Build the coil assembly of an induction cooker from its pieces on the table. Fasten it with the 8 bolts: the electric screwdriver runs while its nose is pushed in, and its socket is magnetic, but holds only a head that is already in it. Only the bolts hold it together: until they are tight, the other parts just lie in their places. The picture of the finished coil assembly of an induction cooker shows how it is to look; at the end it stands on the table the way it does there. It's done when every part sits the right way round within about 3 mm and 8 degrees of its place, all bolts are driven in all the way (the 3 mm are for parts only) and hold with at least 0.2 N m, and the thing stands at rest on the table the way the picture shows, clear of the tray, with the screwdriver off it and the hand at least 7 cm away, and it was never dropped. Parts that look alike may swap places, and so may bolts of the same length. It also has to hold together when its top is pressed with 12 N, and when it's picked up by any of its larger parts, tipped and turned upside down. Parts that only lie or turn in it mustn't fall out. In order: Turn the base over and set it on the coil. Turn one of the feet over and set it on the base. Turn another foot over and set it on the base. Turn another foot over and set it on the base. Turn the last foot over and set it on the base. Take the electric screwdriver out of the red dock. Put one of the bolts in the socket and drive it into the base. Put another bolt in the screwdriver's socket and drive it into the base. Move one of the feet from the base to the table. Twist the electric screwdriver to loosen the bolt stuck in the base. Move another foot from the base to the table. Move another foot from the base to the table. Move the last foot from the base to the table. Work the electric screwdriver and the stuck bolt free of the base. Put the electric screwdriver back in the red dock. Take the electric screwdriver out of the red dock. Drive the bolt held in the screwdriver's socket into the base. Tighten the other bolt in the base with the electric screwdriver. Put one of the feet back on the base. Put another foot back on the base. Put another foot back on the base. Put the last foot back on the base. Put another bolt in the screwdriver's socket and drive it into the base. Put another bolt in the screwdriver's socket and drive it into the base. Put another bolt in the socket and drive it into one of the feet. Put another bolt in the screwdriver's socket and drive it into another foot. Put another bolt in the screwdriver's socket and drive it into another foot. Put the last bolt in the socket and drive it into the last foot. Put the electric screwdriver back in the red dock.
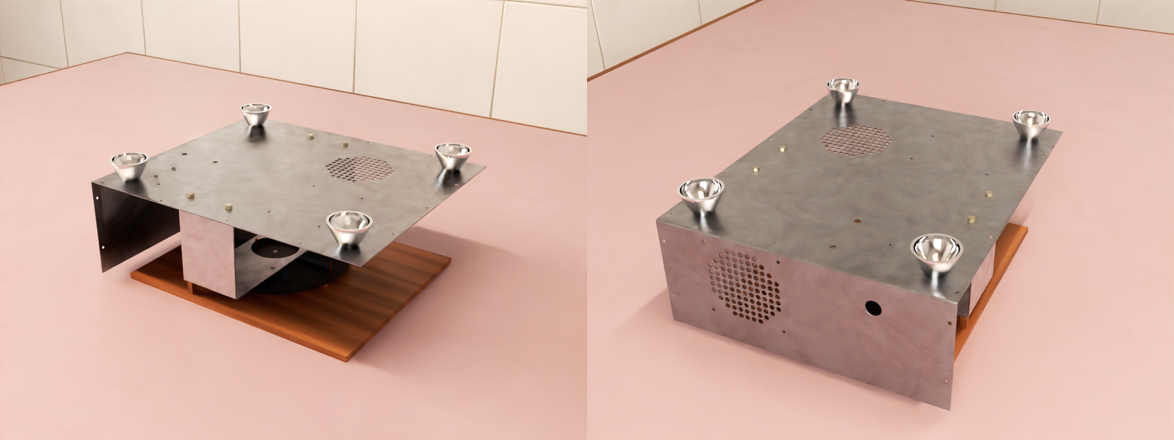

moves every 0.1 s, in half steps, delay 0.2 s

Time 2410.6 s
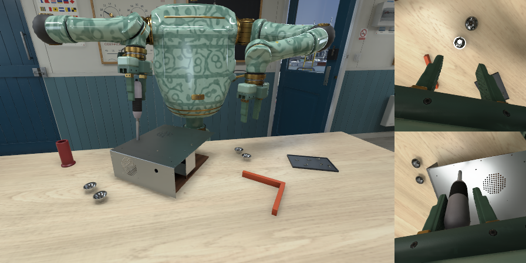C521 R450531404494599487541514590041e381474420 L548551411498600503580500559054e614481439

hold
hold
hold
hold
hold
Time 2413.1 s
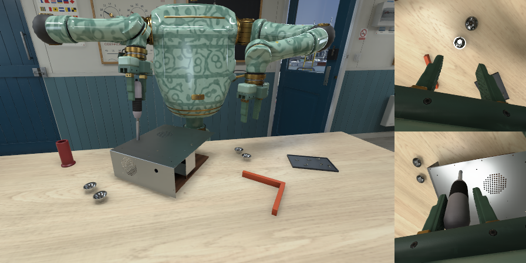C521 R450531405494599486541516590041e381474420 L548551411498600503580500559054e614481439

hold
R500498504500502500500
hold
R502500503498500501500
hold
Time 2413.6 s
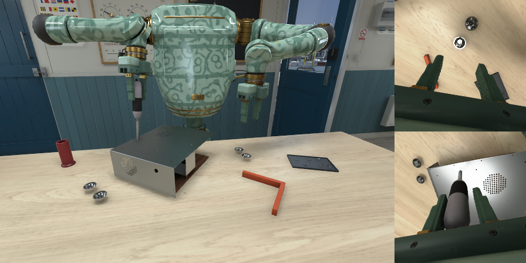C521 R450530405494599486541515590041e381474420 L548551411498600503580500559054e614481439

hold
hold
hold
hold
hold
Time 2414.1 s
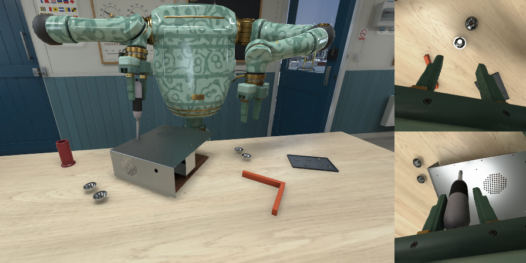C521 R450531405494599485541516590041e382474419 L548551411498600503580500559054e614481439

hold
hold
hold
hold
hold
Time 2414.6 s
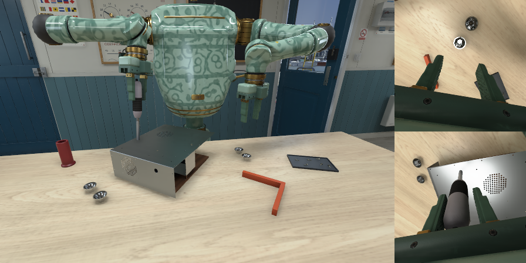C521 R450531405494599485541516590041e382474419 L548551411498600503580500559054e614481439

hold
hold
hold
hold
hold
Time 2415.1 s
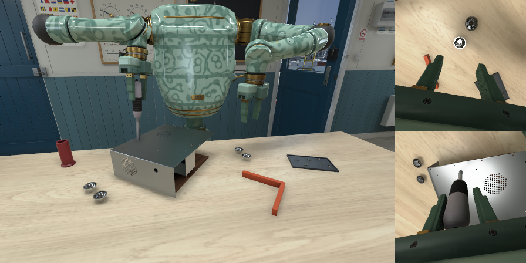C521 R450531405494599485541516590041e382474419 L548551411498600503580500559054e614481439

R502500503498500501500
hold
hold
R501500502498500501500
R500500504
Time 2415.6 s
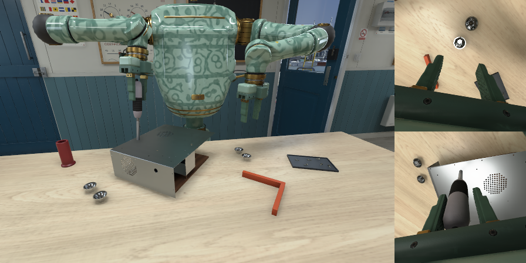C521 R450531405493599485541517590041e382474419 L548551411498600503580500559054e614481439

hold
hold
hold
hold
hold
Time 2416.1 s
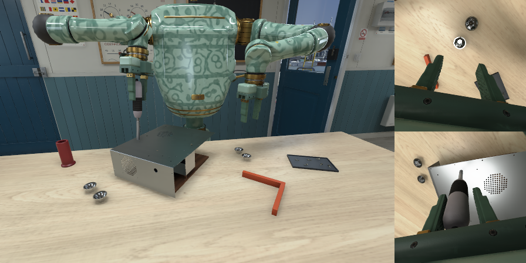C521 R450531406493598484541517589041e382474419 L548551411498600503580500559054e614481439

hold
hold
hold
hold
hold
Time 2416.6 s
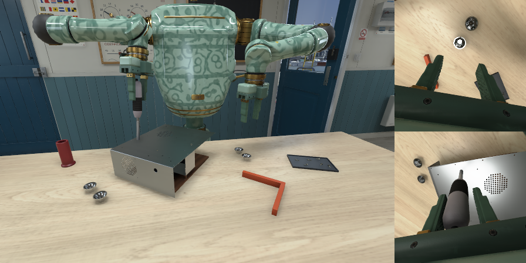C521 R450531406493598484541517589041e382474419 L548551411498600503580500559054e614481439

hold
hold
hold
hold
R501498502498500501500
